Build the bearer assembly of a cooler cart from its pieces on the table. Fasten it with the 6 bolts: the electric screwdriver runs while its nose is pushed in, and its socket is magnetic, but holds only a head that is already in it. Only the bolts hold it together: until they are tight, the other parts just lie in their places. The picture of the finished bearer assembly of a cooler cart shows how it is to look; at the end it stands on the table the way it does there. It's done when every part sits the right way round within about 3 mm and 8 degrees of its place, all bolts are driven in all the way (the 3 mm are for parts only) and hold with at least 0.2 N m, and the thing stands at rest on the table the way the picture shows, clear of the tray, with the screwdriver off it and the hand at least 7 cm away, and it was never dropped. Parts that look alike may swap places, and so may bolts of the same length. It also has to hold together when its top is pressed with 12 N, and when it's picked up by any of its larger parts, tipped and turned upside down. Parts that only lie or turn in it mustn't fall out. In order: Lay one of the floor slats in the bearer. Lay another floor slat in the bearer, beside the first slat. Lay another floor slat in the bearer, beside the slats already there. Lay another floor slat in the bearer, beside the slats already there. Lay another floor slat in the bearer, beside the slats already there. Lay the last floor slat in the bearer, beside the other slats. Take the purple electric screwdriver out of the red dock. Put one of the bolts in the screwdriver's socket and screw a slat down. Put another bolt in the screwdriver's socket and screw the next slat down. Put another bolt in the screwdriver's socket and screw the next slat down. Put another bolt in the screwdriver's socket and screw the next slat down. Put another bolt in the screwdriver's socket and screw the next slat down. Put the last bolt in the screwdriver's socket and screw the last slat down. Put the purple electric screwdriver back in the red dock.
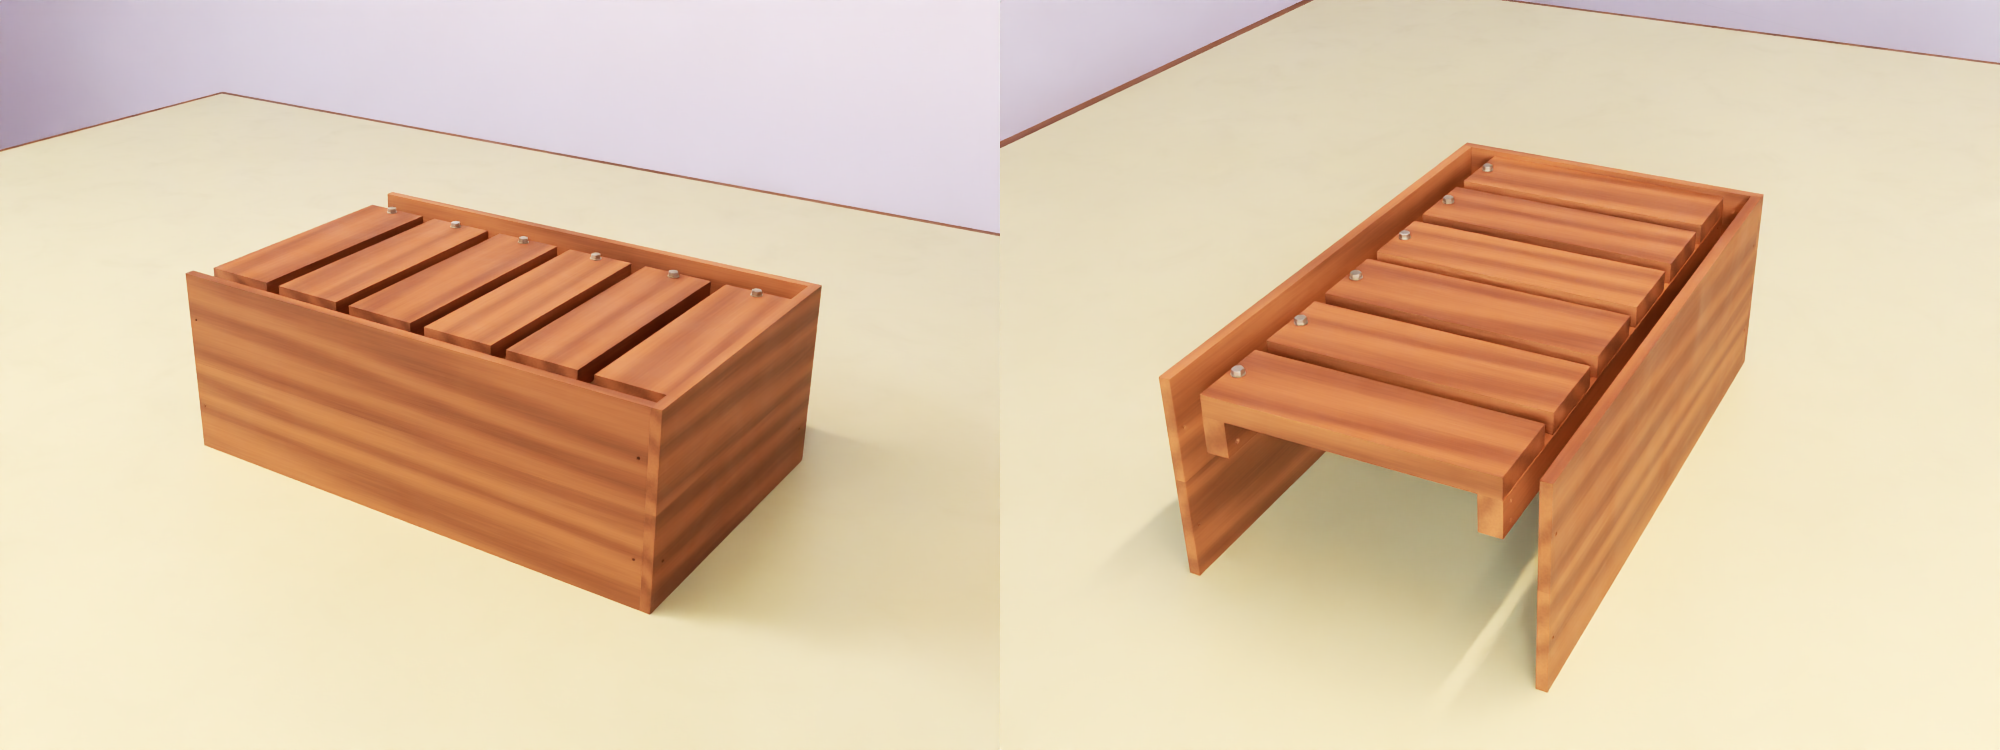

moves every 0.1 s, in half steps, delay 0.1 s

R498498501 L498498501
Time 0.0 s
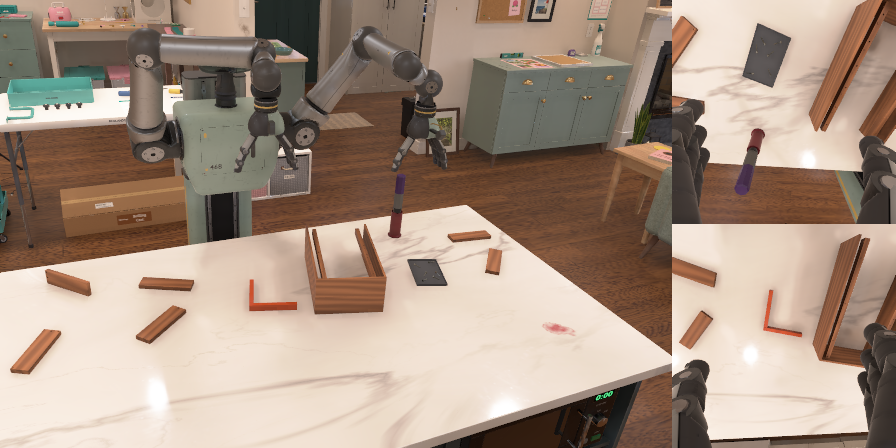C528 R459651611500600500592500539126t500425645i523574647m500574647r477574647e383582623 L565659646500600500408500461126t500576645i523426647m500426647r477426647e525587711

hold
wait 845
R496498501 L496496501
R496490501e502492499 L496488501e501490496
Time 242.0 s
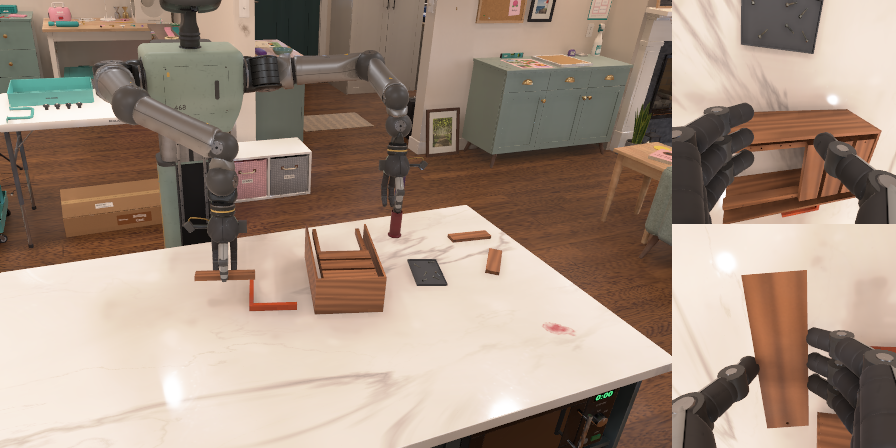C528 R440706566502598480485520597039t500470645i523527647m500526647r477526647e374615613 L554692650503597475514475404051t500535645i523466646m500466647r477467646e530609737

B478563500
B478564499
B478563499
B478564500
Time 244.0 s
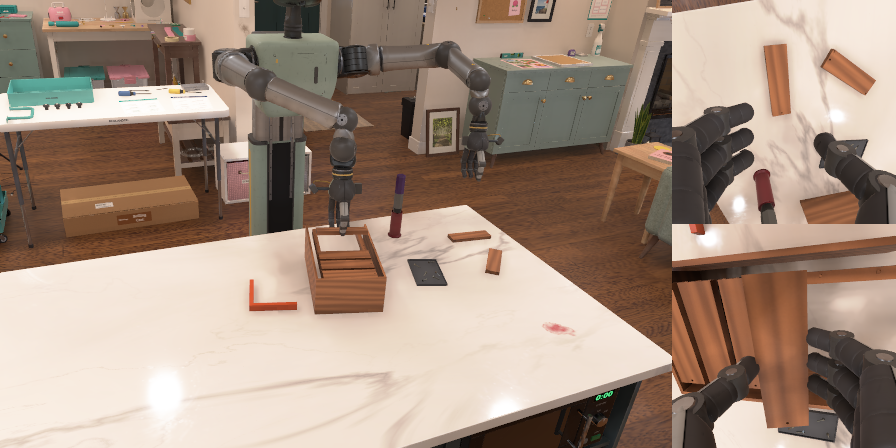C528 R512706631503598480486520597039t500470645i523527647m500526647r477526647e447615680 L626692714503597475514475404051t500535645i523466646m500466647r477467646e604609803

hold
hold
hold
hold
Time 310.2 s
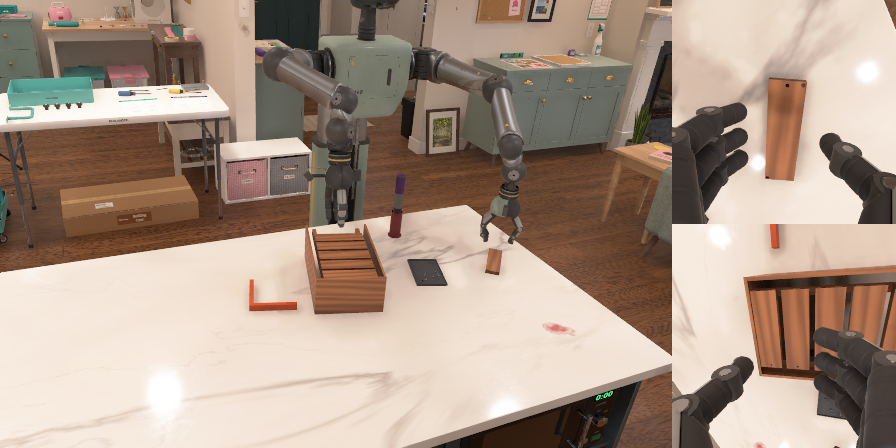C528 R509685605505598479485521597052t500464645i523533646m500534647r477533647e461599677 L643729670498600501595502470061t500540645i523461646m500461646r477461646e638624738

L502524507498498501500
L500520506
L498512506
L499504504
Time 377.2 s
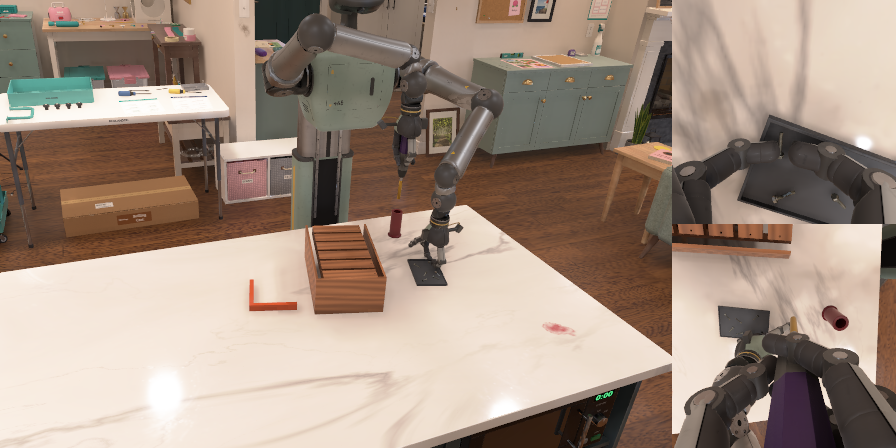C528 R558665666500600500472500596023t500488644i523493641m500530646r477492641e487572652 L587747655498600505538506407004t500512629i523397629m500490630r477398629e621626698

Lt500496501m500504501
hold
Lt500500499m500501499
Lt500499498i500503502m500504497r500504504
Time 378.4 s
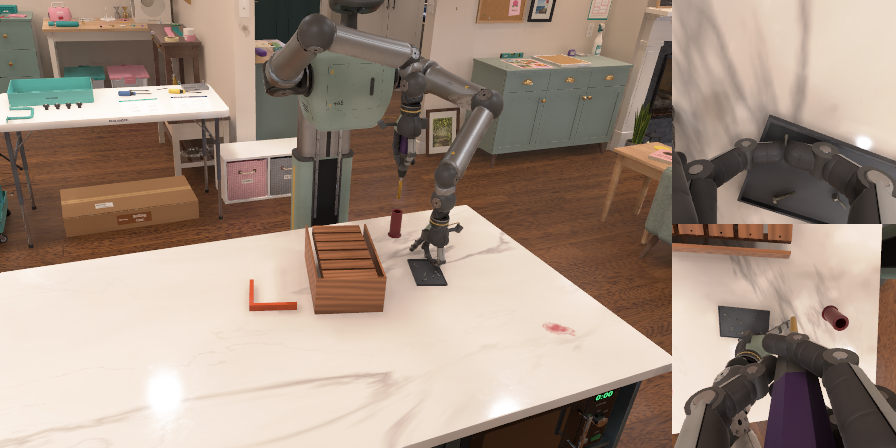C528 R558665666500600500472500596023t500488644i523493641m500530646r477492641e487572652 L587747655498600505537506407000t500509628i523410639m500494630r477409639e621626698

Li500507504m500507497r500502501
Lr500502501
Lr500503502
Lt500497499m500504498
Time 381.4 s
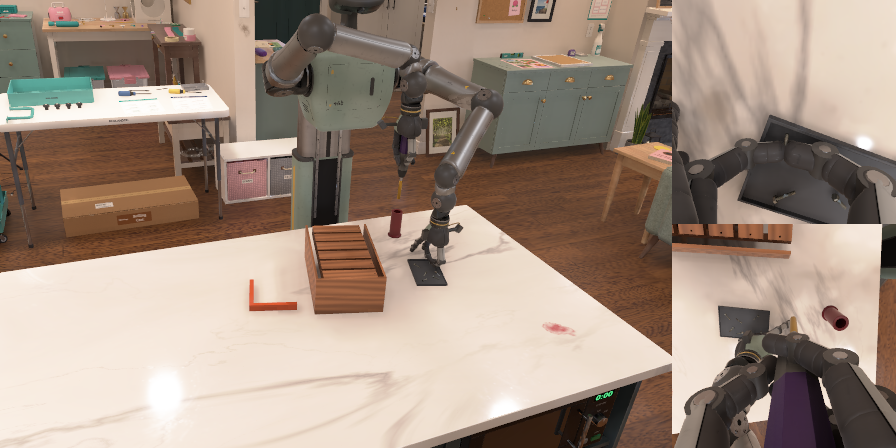C528 R558665666500600500472500596023t500488644i523493641m500530646r477492641e487572652 L587747655498600505537506407000t500508628i523411640m500494630r477411640e621626698

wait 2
R498496501498500499500 L499498502
Ri500498499 L499488502
R498496499496500499500 L497478503
R498496499496500499500 L494464505496500507500m500505497
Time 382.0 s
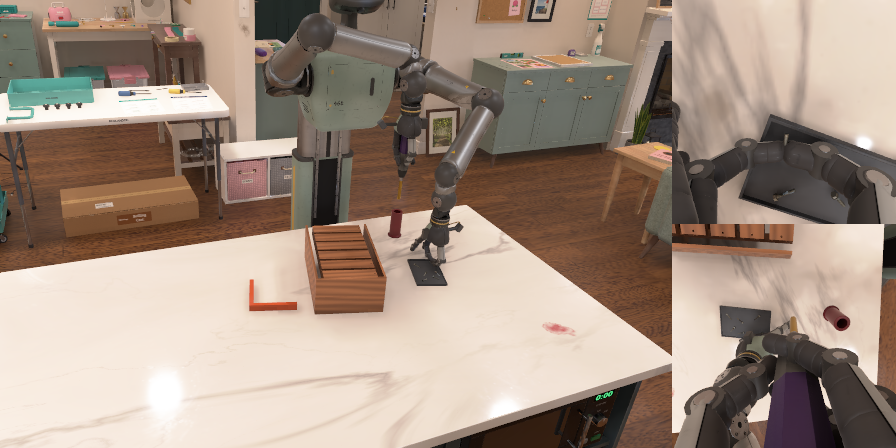C528 R558665666501600499472501596023t500488644i523493641m500530646r477492641e487572652 L588746655498600505538506407000t500508629i523411640m500494630r477411640e621626698

R496496501496500499500r500498498 L491454510492500519500t500497498i500501500m500506497r500502501
R498496501i500499499 L487448517486500533500t500496498i500502501m500507496r500503502
R499496502498500499500r500498499 L479444523479498548500t500496497i500504502m500508495r500504502
Rr500499500 L473446527474498559500i500506503r500505503
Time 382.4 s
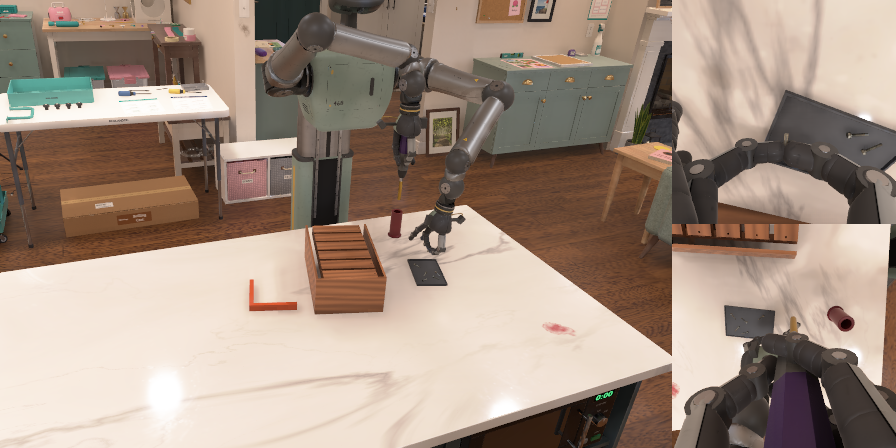C528 R558664665502600497472504596023t500488644i523492641m500530646r477492640e487571653 L585736657480598497537505407000t500508629i523413640m500494630r477413641e631621707

L468448530471498569500i500506503
L466448529468496572500i500506503r500504502
L467448528468496572500
L465450527467498574500i500503501
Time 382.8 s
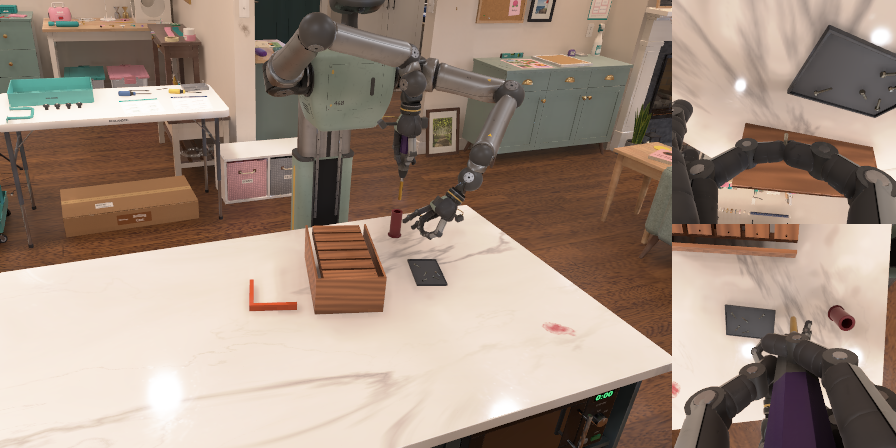C528 R559664666501600496472504596023t500488644i523492641m500530646r477492641e487571653 L577724663437574477537503407000t500508628i523420644m500494630r477418644e648627735

L464452529465496573500i500502501r500502501
R496498499 L465456527469496568500r500502501
L463460526471496562500
L457468516476498553500
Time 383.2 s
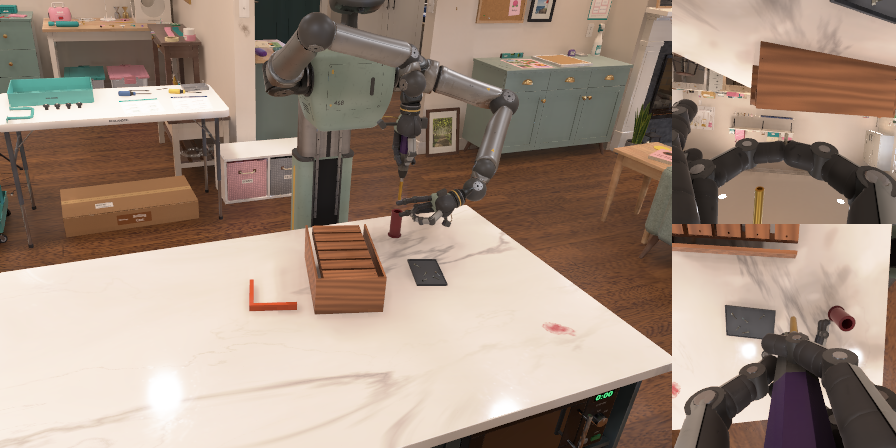C528 R558664665501600496472504596023t500488644i523492641m500530646r477492641e487571653 L568712669410522462539501408000t500508628i523422645m500495630r477421645e650642755

L457478506482498538500r500501500e481558492
L455488497489498522500
L457496491495498511500r500501500
L469498491
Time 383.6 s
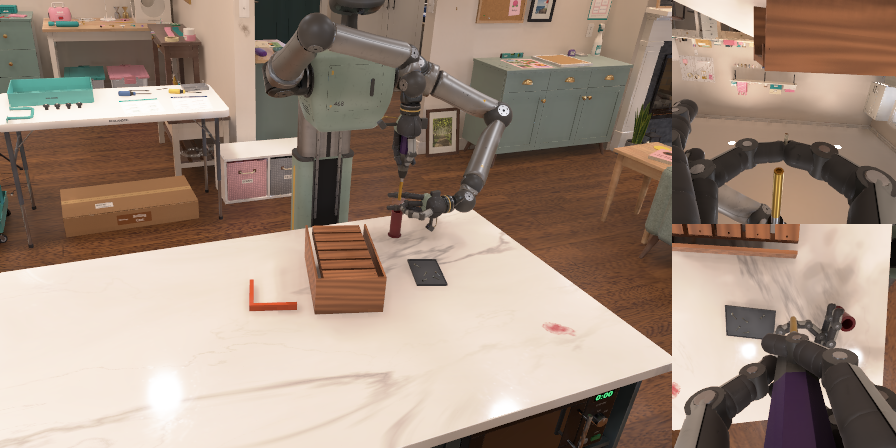C528 R558665665501600496472504596023t500488644i523492641m500530646r477492641e487572653 L560708668408501461539500408000t500508628i523422645m500495630r477422645e647650753

L480500496
R497496503 L488498498
hold
hold
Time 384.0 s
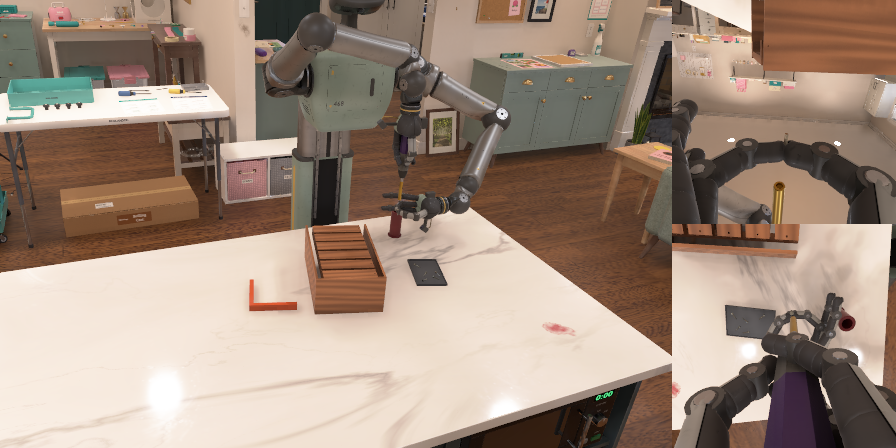C528 R558664666501600496472504596023t500488644i523492641m500530646r477492641e487572653 L557708667408500460540500408000t500508628i523422645m500495630r477422645e646653751

hold
hold
hold
hold
hold
hold
hold
hold
Lt500496498
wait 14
Ri500500501
hold
hold
Rt500525487i500498499
hold
Rm500466486
Rt500525486
hold
hold
hold
hold
hold
R498496501501490498500 L498494501
R499496502501472498500 L497486503
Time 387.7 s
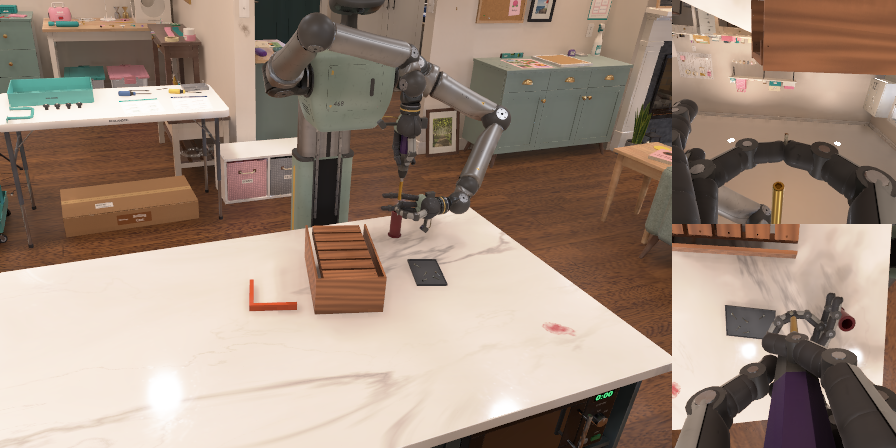C528 R558664666502600496471504596023t500489644i523492642m500530646r477492641e487572653 L557708667408500460540500408000t500508628i523422645m500495630r477422645e646653751

R499496504500468500500 L497478503
Ri500498498 L497472503
L499472504
Ri500498499r500499500 L499478504
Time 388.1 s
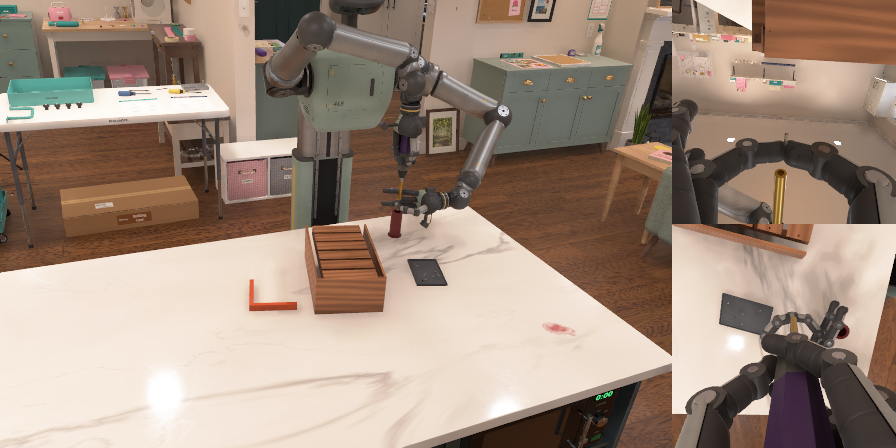C528 R559664666502600497456504590023t500489644i523492641m500530646r477492641e487571653 L557704668408500460540500408000t500508628i523422645m500495630r477422645e647651753

Ri500499500 L495484503
L496492501
hold
Rr500498499
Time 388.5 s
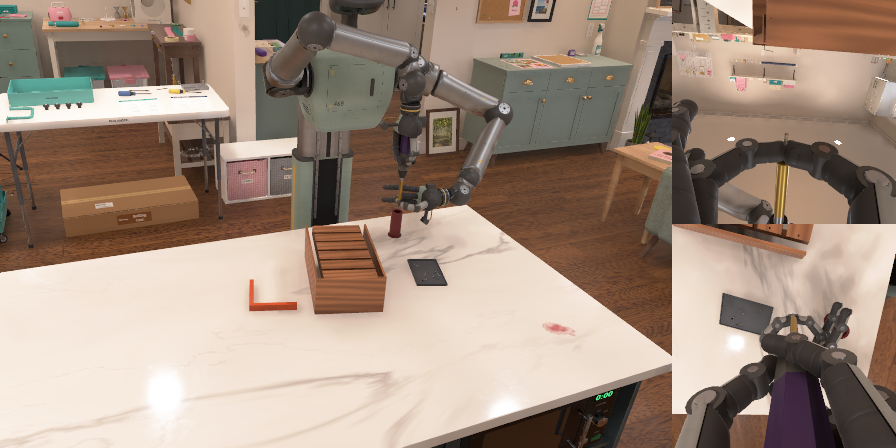C528 R559664666502600497457504590023t500489644i523492641m500530646r477492641e486571653 L557701668408500460540500408000t500508628i523422645m500495630r477422645e648649754

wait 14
L499498504
L501496504m500508495
L499496504499502502500
L498496501
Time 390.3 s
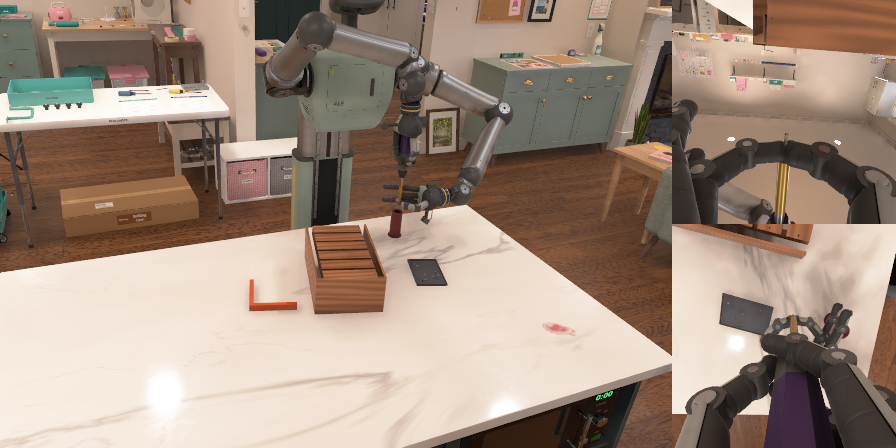C528 R559664666502600497457504590023t500489644i523492641m500530646r477492641e486571653 L557701668408500461539500408000t500508628i523422645m500495630r477422645e648649754

L498494501499500502500
L498492501497500503500
L498492501
L498496501
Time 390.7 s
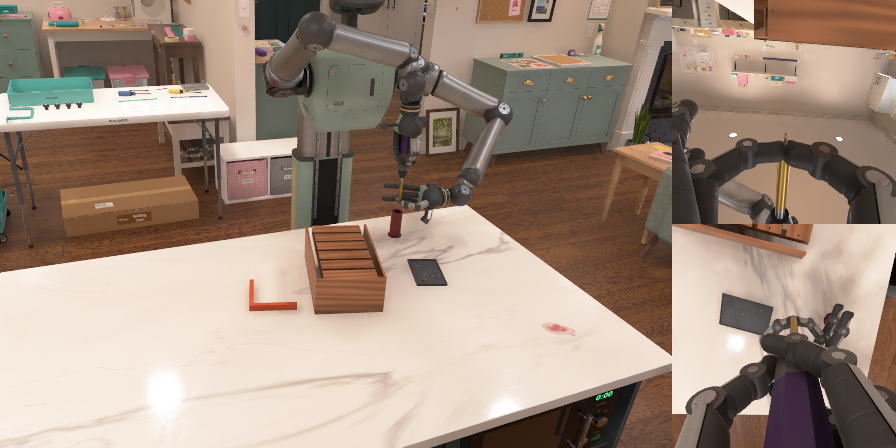C528 R559664666502600497457504590023t500489644i523492641m500530646r477492641e486571653 L557700668408497461539499408000t500508629i523422645m500495630r477422645e648649754

hold
hold
hold
hold
hold
hold
hold
hold
Ri500499500
hold
hold
Ri500499499
hold
hold
hold
hold
hold
hold
hold
hold
hold
hold
hold
Rr500498498
hold
Rr500498499
Rr500499500
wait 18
Lm500508494
hold
hold
hold
hold
hold
hold
hold
hold
Rt500526486
hold
hold
Rm500465486
hold
hold
hold
hold
hold
hold
hold
hold
hold
hold
hold
hold
hold
hold
hold
Lt500497499m500506496
Lt500499500m500502499
Lt500501500m500499500
hold
L498500501t500501500m500499500
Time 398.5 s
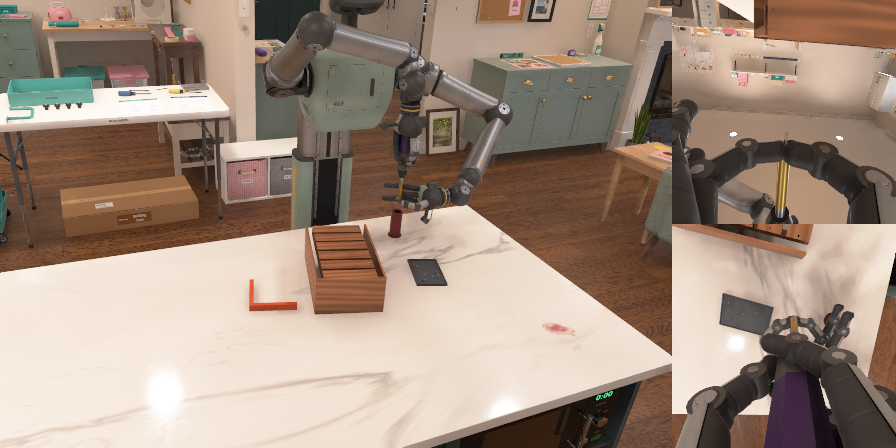C528 R559664666502600497457504590023t500489644i523492641m500530647r477492641e486571653 L557700668408497461539499408000t500509629i523422645m500494630r477422645e648649754

Lt500502500m500498500
Lt500504500m500496500
Lt500504500i500493497m500495500r500493497
Li500486492r500486492
Lt500502500i500483490r500486492
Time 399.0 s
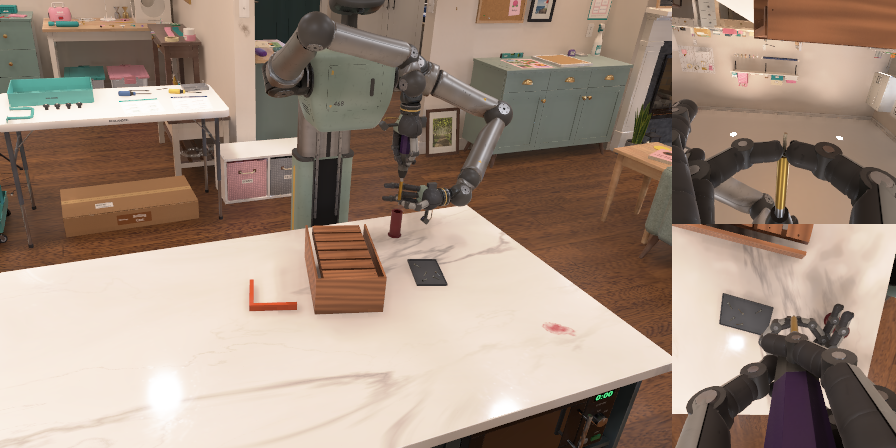C528 R559664666502600497457504590023t500489644i523492641m500530647r477492641e487571653 L557700668408497461539499408003t500512629i523421645m500491630r477421645e648649754

Li500484489r500487491
Li500488491m500499500r500489492
Lr500491494
L499498502
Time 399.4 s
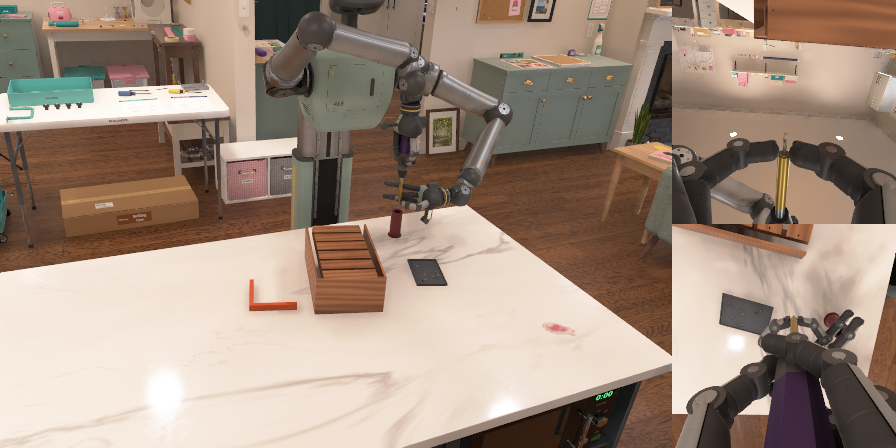C528 R559664666502600497457504590023t500489644i523492641m500530647r477492641e486571653 L557700668408497461539499408007t500513629i523402633m500488630r477405635e648649754

L505498506i500498498r500496497
L516498509
R496498501 L528502512501500498500
R484500497500502500500 L538508512499500489500
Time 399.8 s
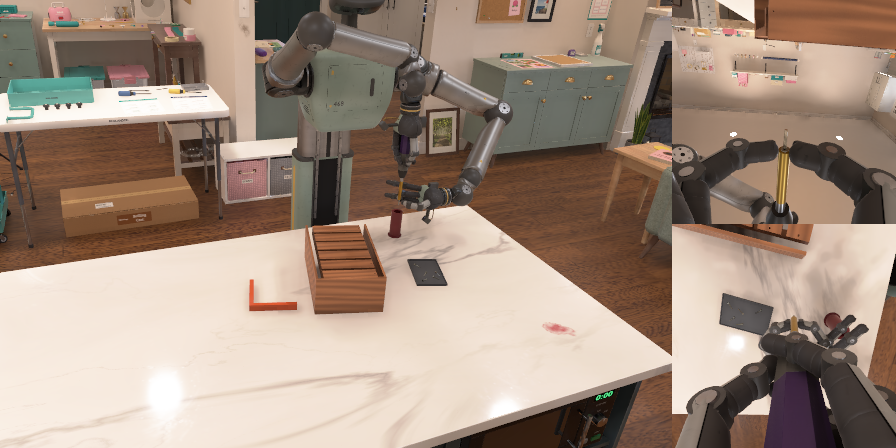C528 R559664666502600497457504590023t500489644i523492641m500530647r477492641e486571653 L559700669408497461539499408008t500513629i523398630m500488630r477398629e648649756

R464506493500504500500 L541514508495502474500
R438514483500508500500 L530522497492504456500
R418520475500512500500e433510472 L518528482491508441500e512440474
R402526471500516500500 L509534471492514429500
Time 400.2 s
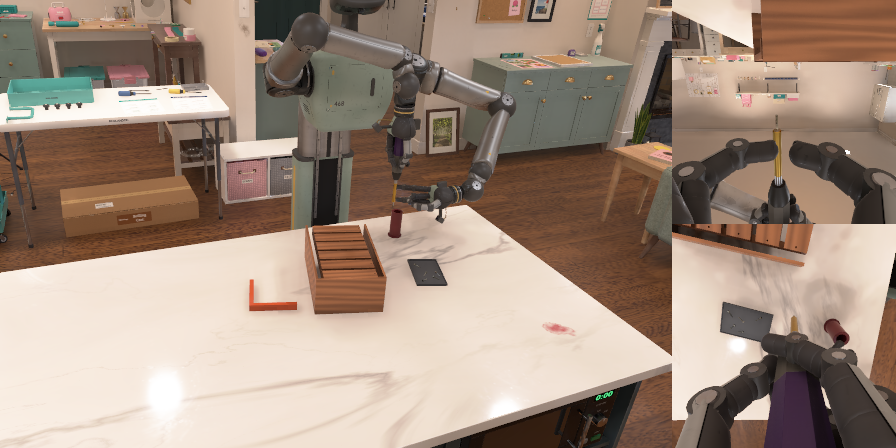C528 R552666664502600497460504591023t500489644i523492641m500530647r477492641e480572650 L568704670409513462537489408008t500513629i523398629m500488630r477397629e650641758

R398530471500516500500 L506538466492518422500
R413532476500514500500i500500501e427520480 L507542464493524420500
R436530485500510500500 L508542465496528422500
R464522493i500499500r500499500 L509540463500532423500e460438371
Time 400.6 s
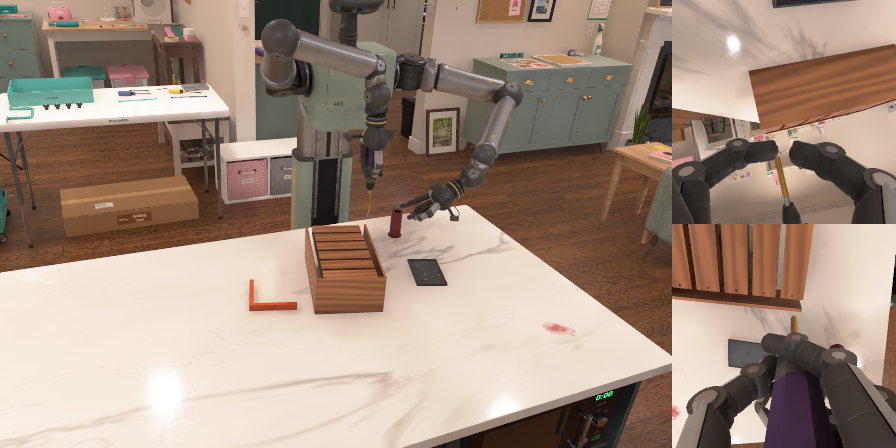C528 R532674657502600496470504595023t500489644i523492641m500530647r477492641e462576644 L570713663424558470513469406008t500513629i523398629m500488630r477397629e651629745

R484514499i500498499 L507542464504536424500
R494506500i500498498 L505542464507538427500
R498500501500502500500r500499499 L502542467511540430500
R498500501i500499499 L500548471515538436500
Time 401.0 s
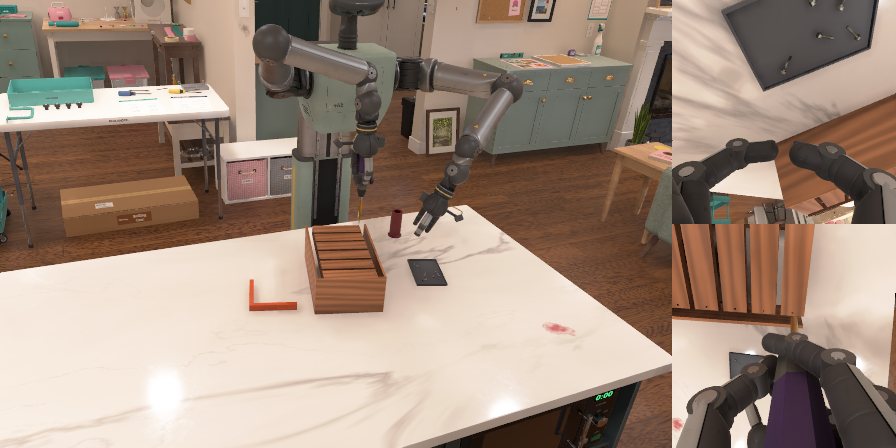C528 R527678656502600496472504596023t500489644i523492642m500530647r477492642e458579643 L573724656461591487471474408008t500513629i523398629m500488630r477397629e638617717

R498498501500500500500 L499550475516534446500
L497548482512524462500
L497546491507516475500
L499536498504508487500e459538475
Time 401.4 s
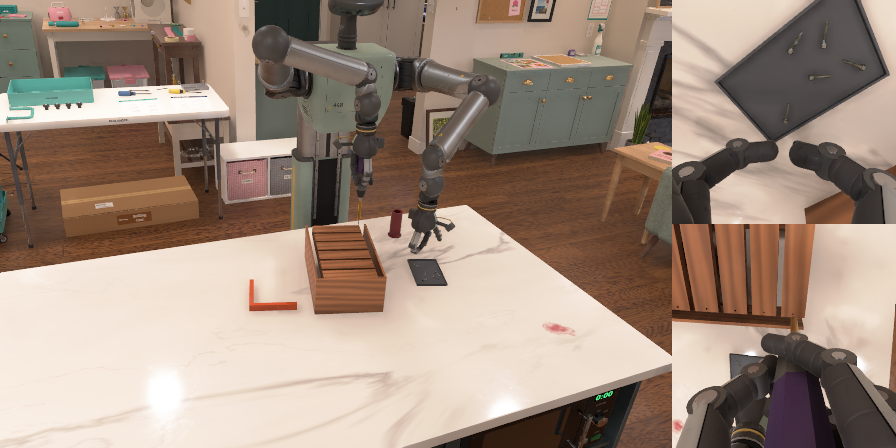C528 R527678656502600496473504596023t500489644i523492641m500530647r477492641e459579643 L575735650498600502443501418008t500513629i523398629m500488630r477397629e614615693

Re505496497 L498524501
Re506492493 L499510504
Le500508500
hold
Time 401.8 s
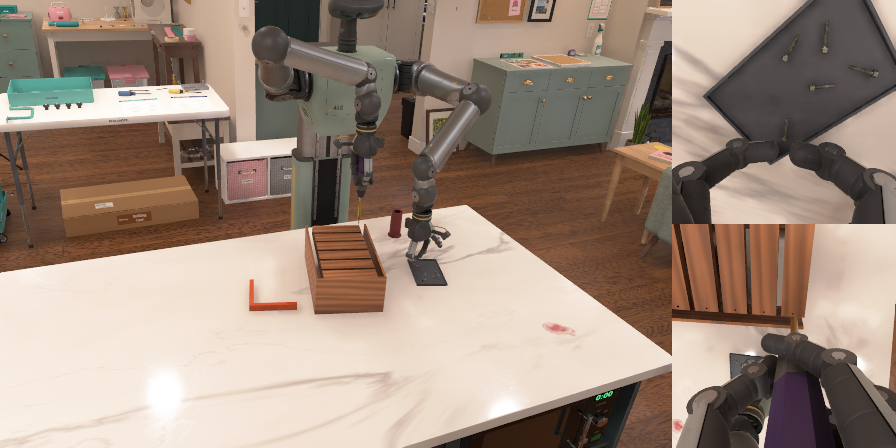C528 R527678656502600496473504596023t500489644i523492641m500530647r477492641e458579644 L575740649505600504440506420008t500513629i523398629m500488630r477397629e609620690

hold
hold
L499498502
hold
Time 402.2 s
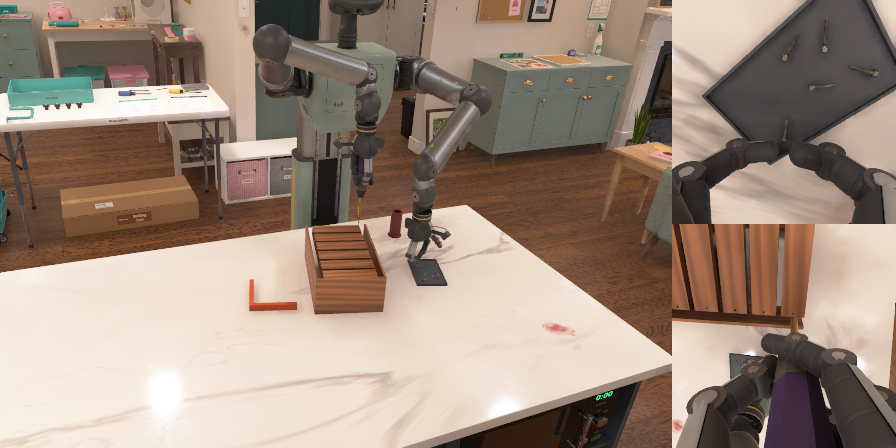C528 R527678656502600496473504596023t500489644i523492641m500530647r477492641e459579643 L575740649504600504440506420008t500513629i523398629m500488630r477397629e609621690

hold
hold
hold
hold
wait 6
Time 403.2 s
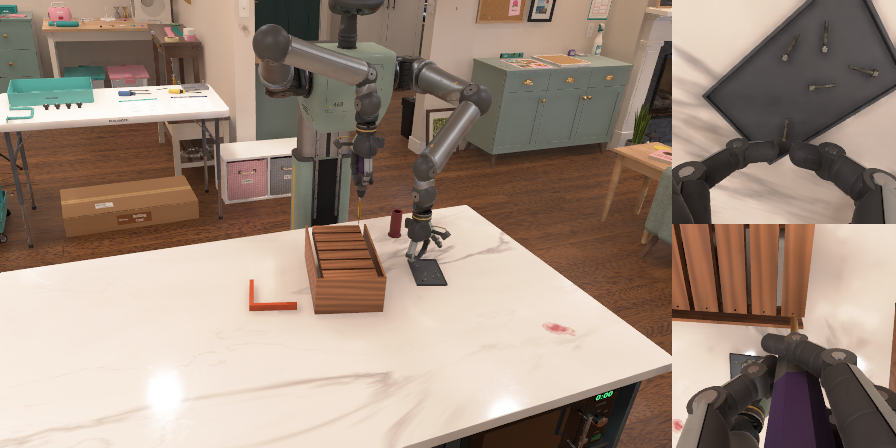C528 R527678656502600496473504596023t500489644i523492641m500530647r477492641e459579643 L575741649504600504440506420008t500513629i523398629m500488630r477397629e609621690

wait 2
Ri500500501
hold
Ri500499500
Ri500498499
Ri500498498
R499498502
R499502502i500499499
R500508500
R500508500
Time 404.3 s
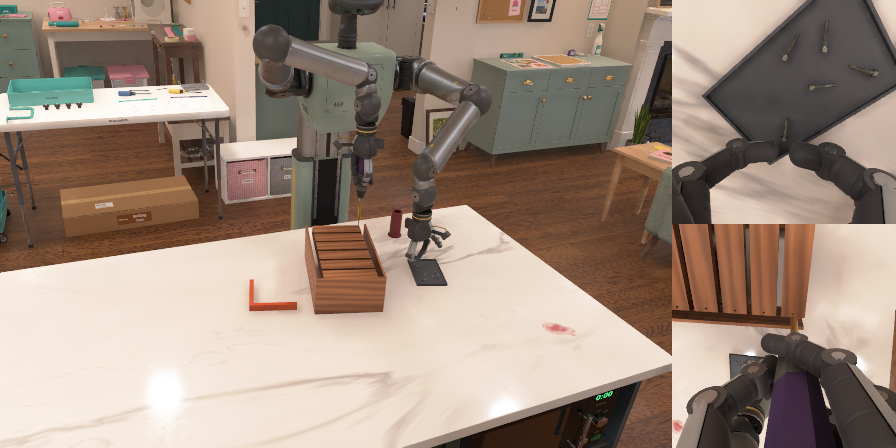C528 R527679656502600496473504596023t500489644i523492641m500530647r477492641e459579643 L575740649504600504440506420008t500513629i523398629m500488630r477397629e609621690

R499506502
R501504504
R501504504t500526485
R499502504
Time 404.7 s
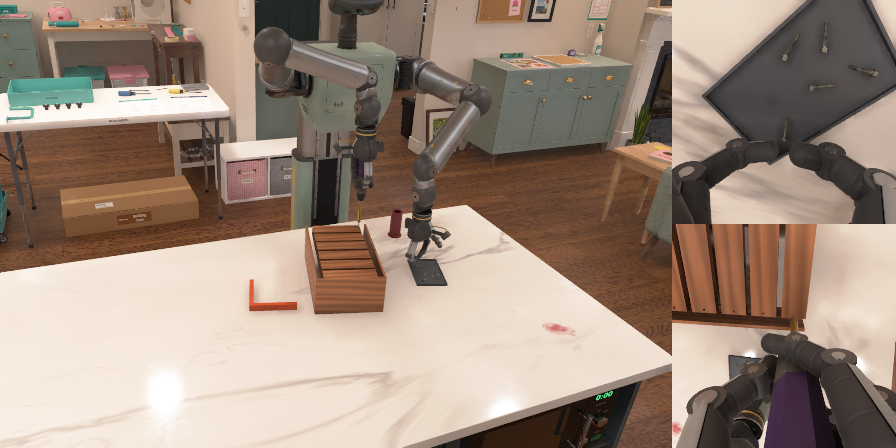C528 R527681656502600496473504596023t500489644i523492641m500530647r477492641e459580642 L575741649504600504440506420008t500513629i523398629m500488630r477397629e609621690

R499502502
hold
R499500502
R499502502
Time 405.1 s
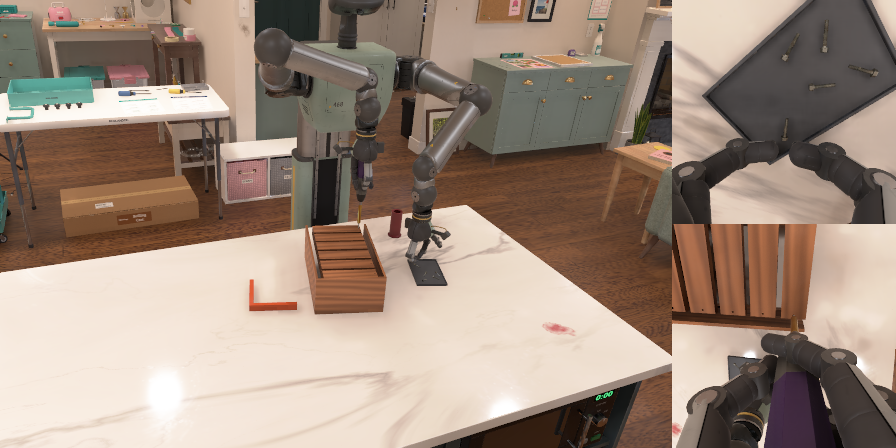C528 R527682656502600496473504596023t500489644i523492641m500530646r477492641e460581642 L575740649504600504440506420008t500513629i523398629m500488630r477397629e609621690

R499504504
R499506504
R499502502
R499502502
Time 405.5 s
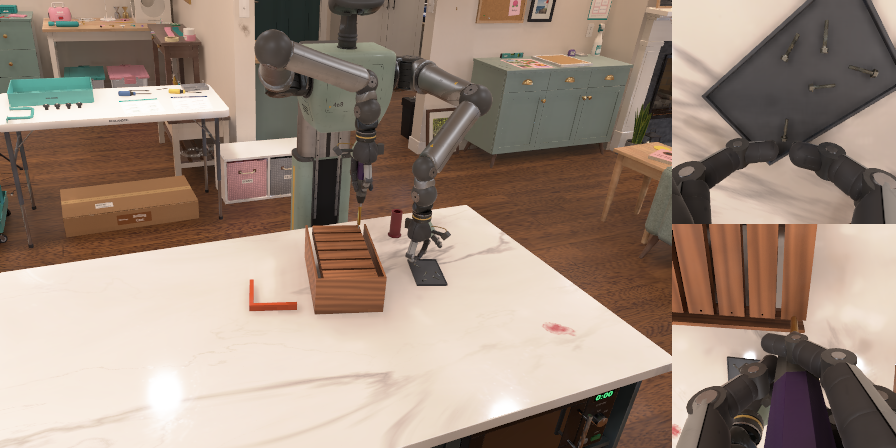C528 R527683656502600496473504596023t500489644i523492641m500530647r477492641e460582642 L575741649504600504440506420008t500513629i523398629m500488630r477397629e609621690

R499504502
R499506502
R499506502
hold
